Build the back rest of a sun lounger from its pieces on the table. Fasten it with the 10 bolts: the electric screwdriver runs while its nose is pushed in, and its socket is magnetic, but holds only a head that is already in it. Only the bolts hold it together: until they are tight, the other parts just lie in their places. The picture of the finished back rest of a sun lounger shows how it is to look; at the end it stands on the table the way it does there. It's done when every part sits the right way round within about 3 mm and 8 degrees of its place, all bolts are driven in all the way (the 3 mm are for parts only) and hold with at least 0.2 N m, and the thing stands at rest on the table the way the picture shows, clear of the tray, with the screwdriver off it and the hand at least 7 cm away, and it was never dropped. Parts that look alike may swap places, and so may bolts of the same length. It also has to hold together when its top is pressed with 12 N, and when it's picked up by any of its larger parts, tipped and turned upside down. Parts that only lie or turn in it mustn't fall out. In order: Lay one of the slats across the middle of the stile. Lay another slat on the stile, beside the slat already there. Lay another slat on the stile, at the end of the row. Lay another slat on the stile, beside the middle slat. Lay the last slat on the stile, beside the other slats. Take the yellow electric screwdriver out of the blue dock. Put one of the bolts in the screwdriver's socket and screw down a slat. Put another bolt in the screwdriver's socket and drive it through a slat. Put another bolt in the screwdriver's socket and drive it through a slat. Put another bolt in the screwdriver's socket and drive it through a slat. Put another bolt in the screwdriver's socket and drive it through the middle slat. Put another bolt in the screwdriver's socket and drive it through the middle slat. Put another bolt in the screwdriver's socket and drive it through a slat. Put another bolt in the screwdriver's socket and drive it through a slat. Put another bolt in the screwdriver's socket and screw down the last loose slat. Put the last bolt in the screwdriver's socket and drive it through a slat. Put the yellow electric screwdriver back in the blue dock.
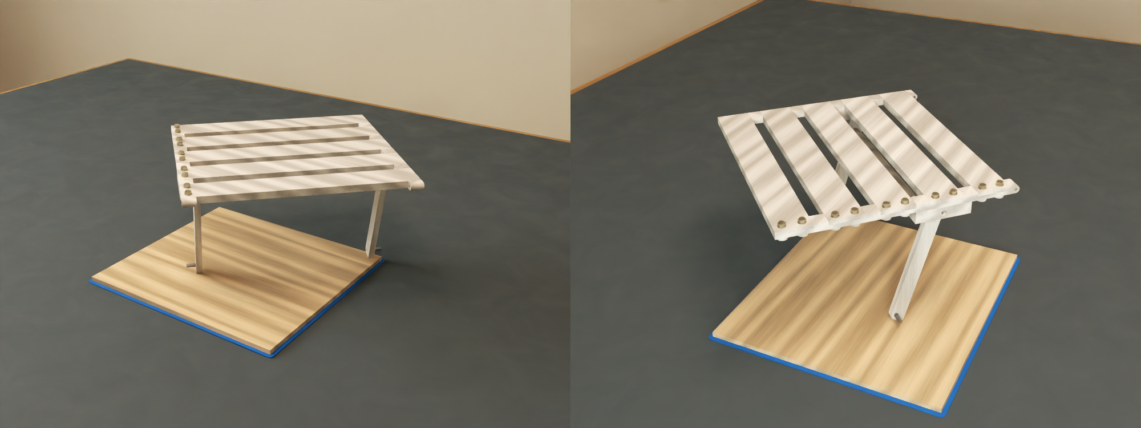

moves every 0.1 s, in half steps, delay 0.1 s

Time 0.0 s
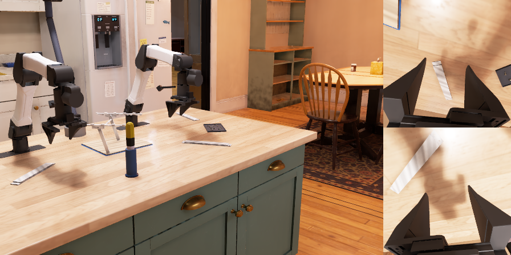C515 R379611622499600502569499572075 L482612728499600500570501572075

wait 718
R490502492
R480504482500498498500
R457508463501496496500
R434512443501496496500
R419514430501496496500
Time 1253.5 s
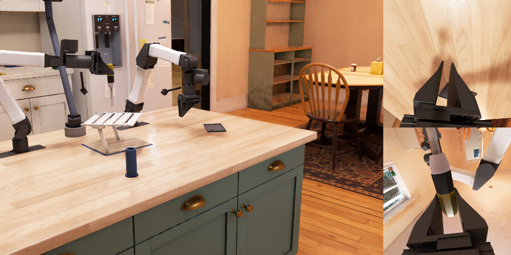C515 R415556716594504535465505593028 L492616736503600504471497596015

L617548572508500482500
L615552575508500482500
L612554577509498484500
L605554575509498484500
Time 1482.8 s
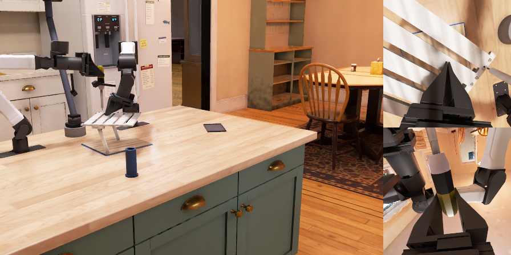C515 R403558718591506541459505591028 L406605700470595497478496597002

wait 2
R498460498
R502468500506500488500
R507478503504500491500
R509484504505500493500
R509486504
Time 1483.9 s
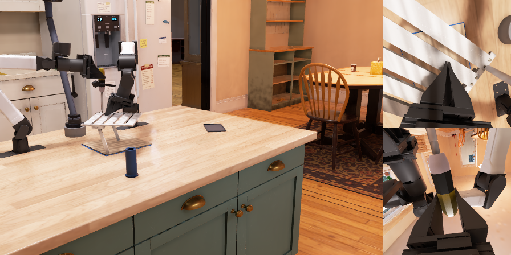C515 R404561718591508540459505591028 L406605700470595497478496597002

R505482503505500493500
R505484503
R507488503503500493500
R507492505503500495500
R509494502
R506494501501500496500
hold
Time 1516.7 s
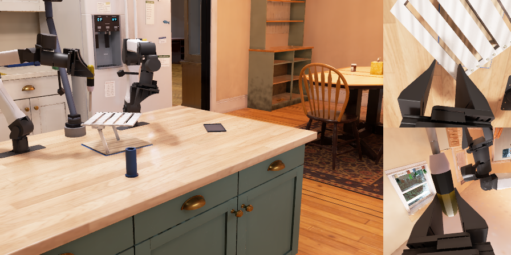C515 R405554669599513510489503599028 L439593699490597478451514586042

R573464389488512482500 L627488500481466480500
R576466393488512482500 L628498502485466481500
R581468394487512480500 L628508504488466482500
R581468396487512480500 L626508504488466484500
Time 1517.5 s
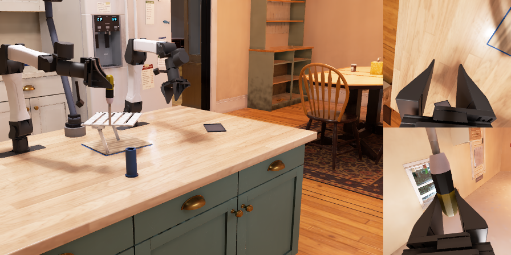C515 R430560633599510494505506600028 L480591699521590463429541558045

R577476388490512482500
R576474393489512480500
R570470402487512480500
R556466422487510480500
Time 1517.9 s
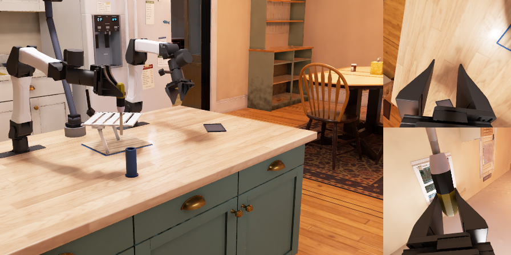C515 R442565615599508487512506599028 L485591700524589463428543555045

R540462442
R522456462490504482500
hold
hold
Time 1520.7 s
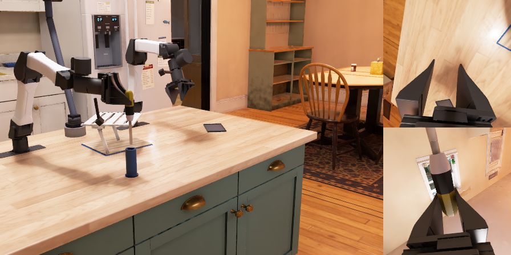C515 R450570605598505483516507598028 L485591700524589463428543555045

R507520505493498489500
R506526507
R508530506
R509532504
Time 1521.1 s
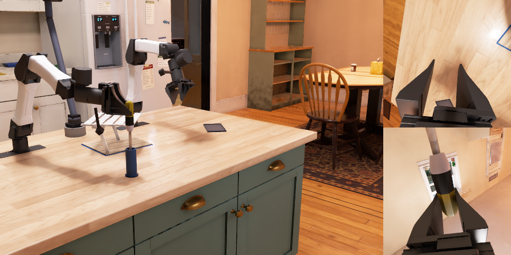C515 R450580606598507484516506599028 L485591700524589463428543555045

R509526504
R509514504492498490500
R507500505
R507490503493498489500
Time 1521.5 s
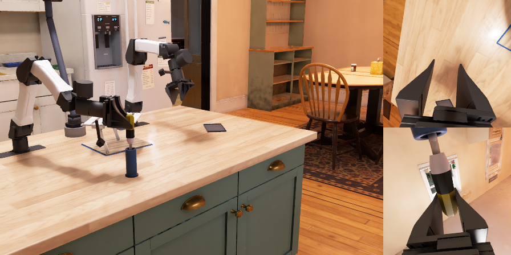C515 R450591607598508484515506599028 L485591700524589463428543555045

R507486503
R507486503493498489500
R509488502494498491500
R509490502
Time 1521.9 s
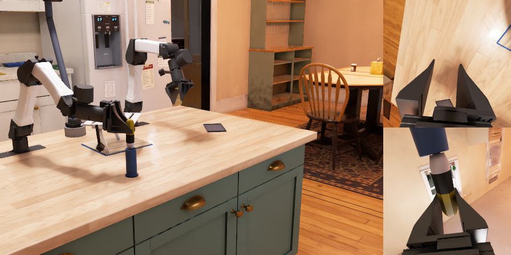C515 R450595607598508484515505599028 L485591700524589463428543555045

R509498502494498493500
R507504505497498495500
R508504506
R506504509497498497500
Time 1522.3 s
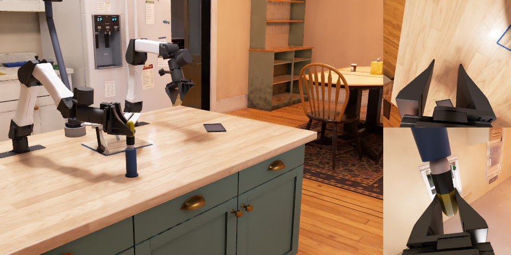C515 R450597606598508484516506599028 L485591700524589463428543555045

R504504509
R504504509
R504506509500496498500
hold
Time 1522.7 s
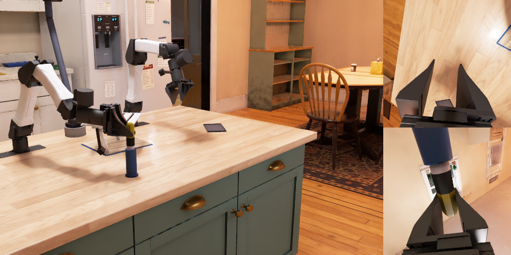C515 R450597606598507483516506598028 L485591700524589463428542555045

hold
R506506509
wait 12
R506506509500496500533
hold
R504506507
R504506507500498500500
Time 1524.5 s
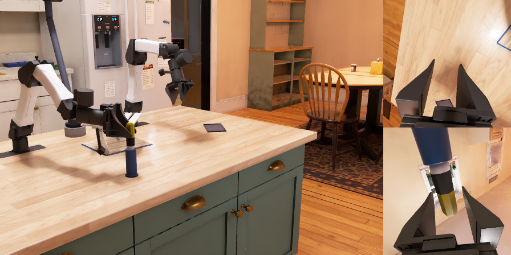C515 R450597606598507484516506599061 L485591700524589463428542555045

R501506506
R487500499500500498500
R472494496500502498500
R452492505
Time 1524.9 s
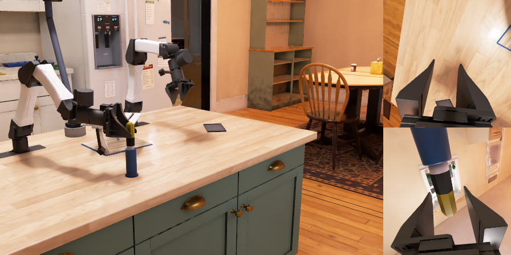C515 R449598606598507484516506599061 L485591700524589463428542555045

R432482509498502498500
R420476510
R419474512
R433478511
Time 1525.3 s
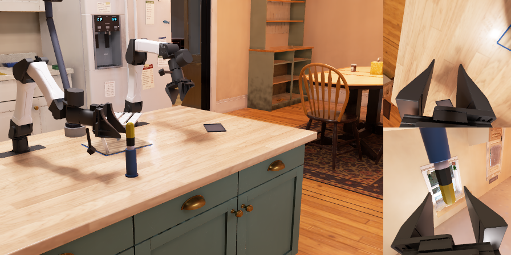C515 R438597607598508483517506598061 L485591700524589463428542555045

R449486511
R471490507
hold
R492492500
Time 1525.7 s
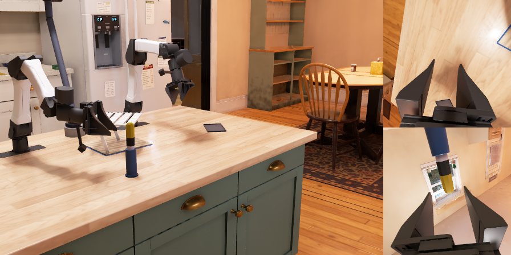C515 R431596609598507483517506598061 L485591700524589463428542555045

hold
hold
hold
hold
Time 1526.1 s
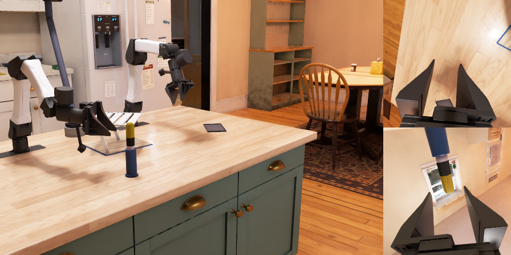C515 R431597609598507483517506598061 L485591700524589463428542555045

hold
hold
hold
hold
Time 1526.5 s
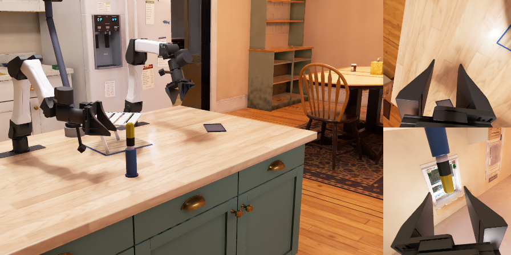C515 R431597609598507483517506598061 L485591700524589463428542555045

hold
hold
hold
hold
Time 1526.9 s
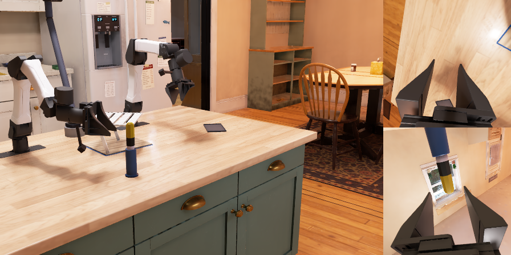C515 R431597609598507483517506598061 L485591700524589463428542555045

done
